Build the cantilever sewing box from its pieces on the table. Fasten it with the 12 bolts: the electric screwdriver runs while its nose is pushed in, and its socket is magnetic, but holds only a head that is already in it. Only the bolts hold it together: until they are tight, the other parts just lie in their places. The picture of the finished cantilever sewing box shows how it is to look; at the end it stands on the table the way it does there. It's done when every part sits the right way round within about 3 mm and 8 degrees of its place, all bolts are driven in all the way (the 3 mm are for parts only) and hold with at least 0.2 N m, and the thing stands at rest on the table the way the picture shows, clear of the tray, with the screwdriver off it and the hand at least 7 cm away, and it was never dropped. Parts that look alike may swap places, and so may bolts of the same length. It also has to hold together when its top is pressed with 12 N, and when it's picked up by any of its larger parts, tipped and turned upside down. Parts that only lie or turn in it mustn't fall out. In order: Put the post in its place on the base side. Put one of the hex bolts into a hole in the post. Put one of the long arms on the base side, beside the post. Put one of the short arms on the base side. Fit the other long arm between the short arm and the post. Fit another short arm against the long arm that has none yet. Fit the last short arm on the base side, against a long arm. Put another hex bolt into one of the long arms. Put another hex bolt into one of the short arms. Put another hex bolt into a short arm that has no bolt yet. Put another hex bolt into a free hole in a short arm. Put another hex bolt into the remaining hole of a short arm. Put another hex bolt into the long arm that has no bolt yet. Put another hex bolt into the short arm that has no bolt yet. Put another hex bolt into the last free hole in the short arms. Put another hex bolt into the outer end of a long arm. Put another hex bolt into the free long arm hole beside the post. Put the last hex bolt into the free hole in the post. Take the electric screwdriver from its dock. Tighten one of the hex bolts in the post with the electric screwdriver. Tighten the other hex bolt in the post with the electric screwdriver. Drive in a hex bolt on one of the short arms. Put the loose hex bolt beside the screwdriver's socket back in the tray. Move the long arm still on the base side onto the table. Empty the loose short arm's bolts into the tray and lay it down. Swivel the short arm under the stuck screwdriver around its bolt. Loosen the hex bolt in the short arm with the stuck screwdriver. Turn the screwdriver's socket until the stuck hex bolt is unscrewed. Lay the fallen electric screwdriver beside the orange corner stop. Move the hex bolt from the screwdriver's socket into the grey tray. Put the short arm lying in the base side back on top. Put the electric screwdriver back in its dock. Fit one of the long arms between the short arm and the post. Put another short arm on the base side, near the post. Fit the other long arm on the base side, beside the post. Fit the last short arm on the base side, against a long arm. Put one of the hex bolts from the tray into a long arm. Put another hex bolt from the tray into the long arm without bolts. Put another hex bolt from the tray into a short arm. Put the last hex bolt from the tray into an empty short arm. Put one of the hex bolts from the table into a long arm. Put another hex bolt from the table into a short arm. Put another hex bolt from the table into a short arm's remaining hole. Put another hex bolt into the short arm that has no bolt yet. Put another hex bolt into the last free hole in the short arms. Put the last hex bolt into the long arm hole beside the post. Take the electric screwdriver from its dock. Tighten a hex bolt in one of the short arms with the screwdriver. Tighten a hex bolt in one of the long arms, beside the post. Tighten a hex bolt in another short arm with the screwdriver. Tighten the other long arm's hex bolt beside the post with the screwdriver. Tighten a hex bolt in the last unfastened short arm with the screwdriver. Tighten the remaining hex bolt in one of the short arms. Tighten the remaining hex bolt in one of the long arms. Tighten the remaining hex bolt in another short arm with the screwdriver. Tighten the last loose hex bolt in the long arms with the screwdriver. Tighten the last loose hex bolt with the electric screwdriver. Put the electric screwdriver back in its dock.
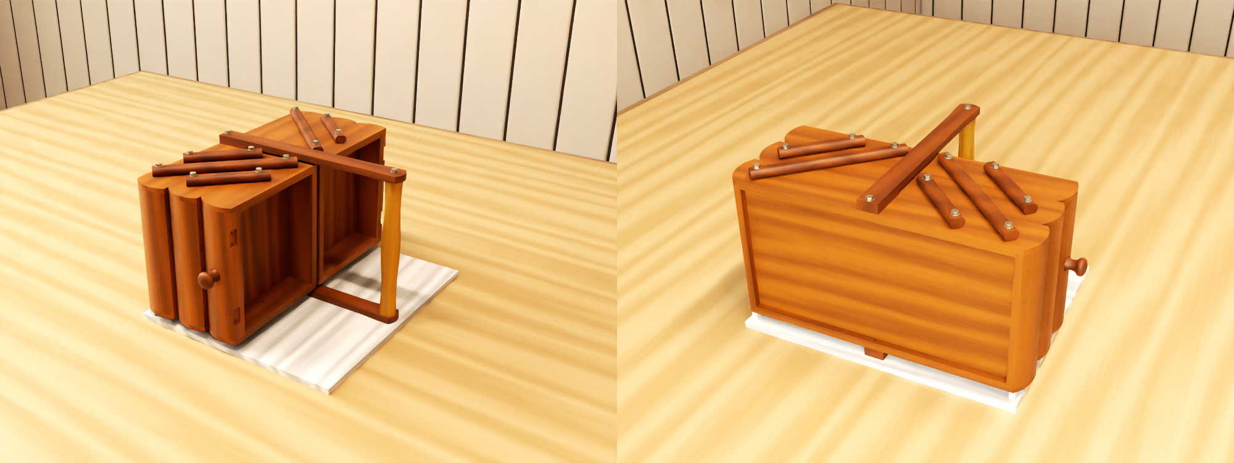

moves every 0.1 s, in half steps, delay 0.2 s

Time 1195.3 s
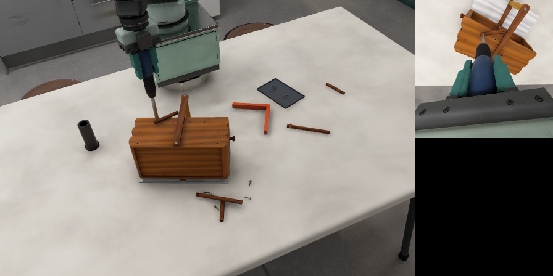C544 R449651468504599488584503553034e450547543

hold
R500498500
R501496499497500500500
hold
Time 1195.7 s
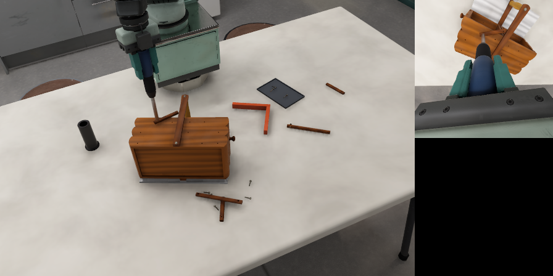C544 R449651468504599488585503553034e450547543

hold
hold
hold
hold
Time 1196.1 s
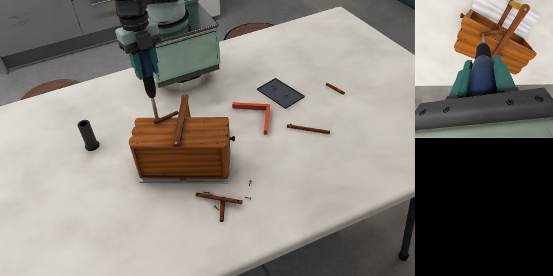C544 R449650468504599488584503553034e450547543

hold
hold
hold
hold
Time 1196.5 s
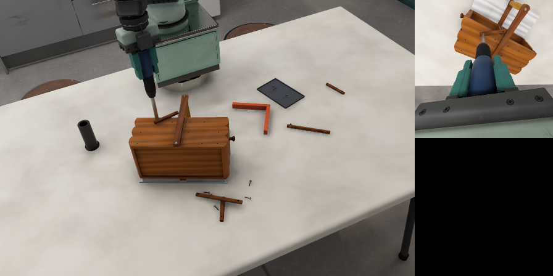C544 R449650468504599488584503553034e450547543

hold
hold
hold
hold
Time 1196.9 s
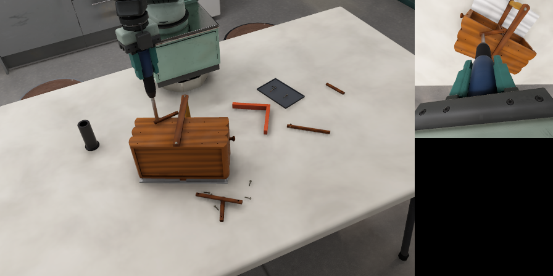C544 R449650468504599488584503553034e450547543

hold
hold
hold
hold
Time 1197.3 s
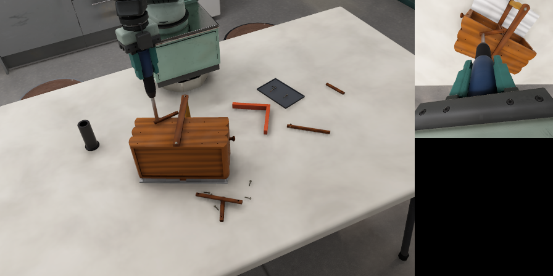C544 R449650468504599488584503553034e450547543

hold
hold
hold
hold
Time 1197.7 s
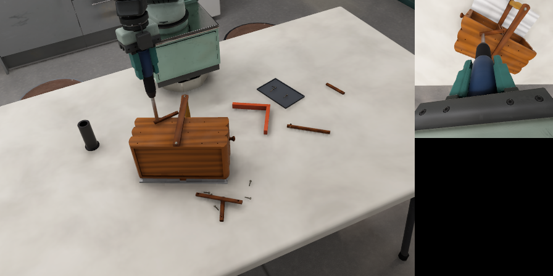C544 R449650468505599488584503553034e450547543

hold
hold
hold
hold
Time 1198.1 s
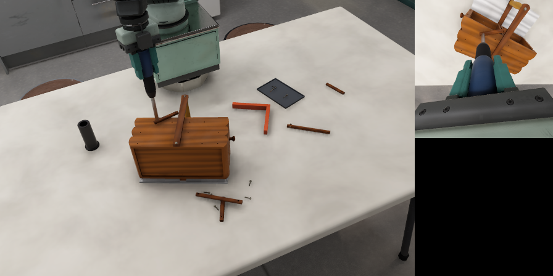C544 R449650468505599488584503553034e450547543

hold
hold
hold
hold
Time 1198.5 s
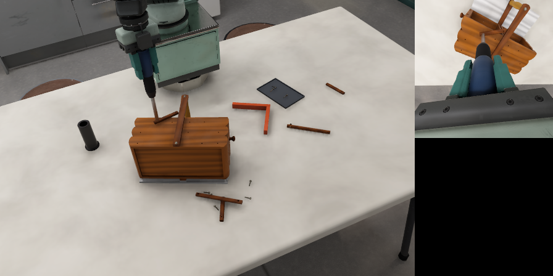C544 R449650468505599488584503553034e450547543

hold
hold
hold
hold
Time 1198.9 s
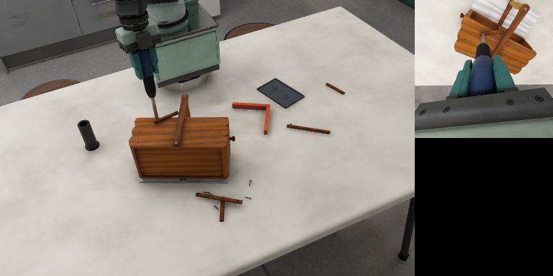C544 R449650468505599488584503553034e450547543

hold
hold
hold
hold
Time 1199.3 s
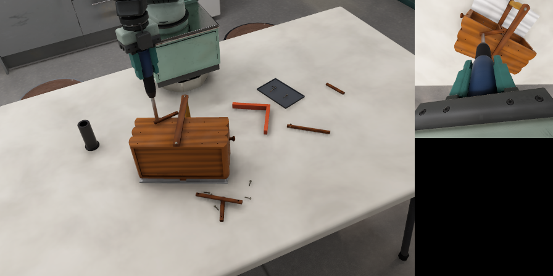C544 R449650468504599488584503553034e450547543

hold
hold
hold
hold
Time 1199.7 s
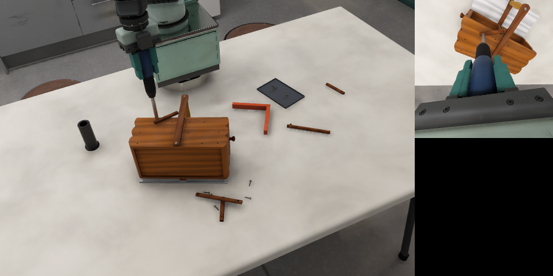C544 R449650468504599488584503554034e450547543

hold
hold
hold
hold
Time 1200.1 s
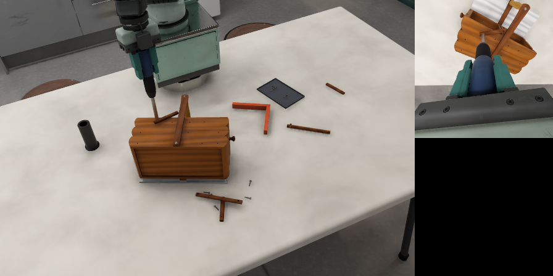C544 R449650468505599488584503553034e450547543

hold
hold
hold
hold
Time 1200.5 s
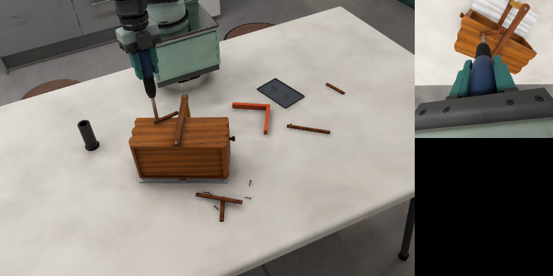C544 R449650468505599488584503553034e450547543

R500496500
hold
hold
hold
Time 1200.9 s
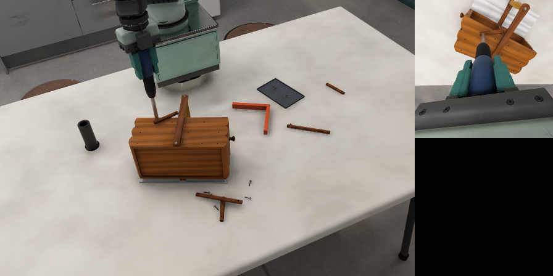C544 R449650468505599488584503553034e450547543

hold
R501494501
hold
hold
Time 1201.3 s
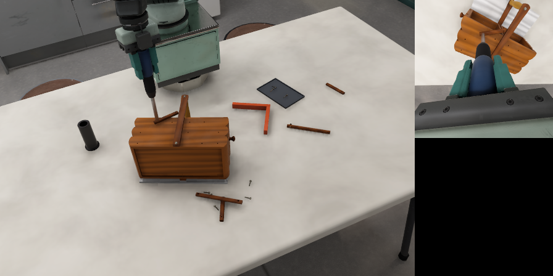C544 R449650468505599487584503553034e450547543

hold
hold
hold
hold
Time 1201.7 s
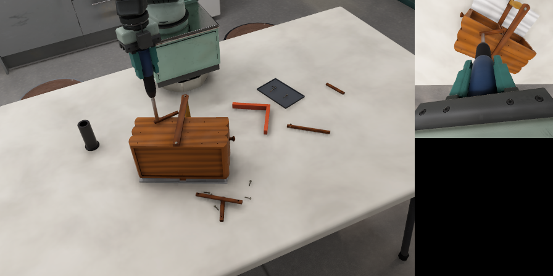C544 R449650468505599487584503554034e450547543

hold
hold
hold
hold
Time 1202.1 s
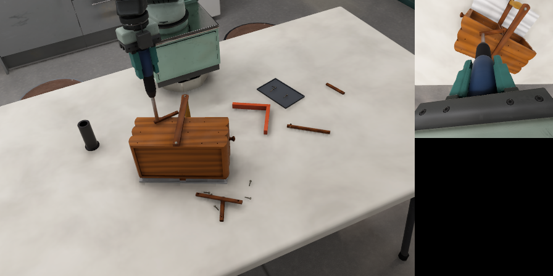C544 R449650468505599487584503553034e450547543

hold
hold
hold
hold
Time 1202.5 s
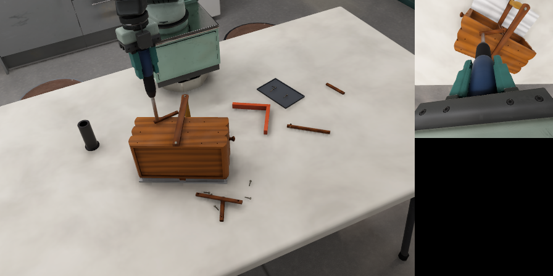C544 R449650468505599487584503553034e450547543

hold
hold
hold
hold
